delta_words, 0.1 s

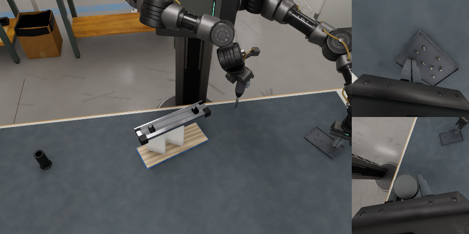R 264 802 812, 40 86 31, 63 -1 -78, 37. L 715 1084 705, 0 100 0, -91 0 42, 1. Base. Camera 1099, 0 78 62, 100 -1 0

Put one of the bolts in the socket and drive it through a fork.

R right 1 up 1 near 1 tipaway 0 close 10 L right 1 down 5 tipaway 0 close 1
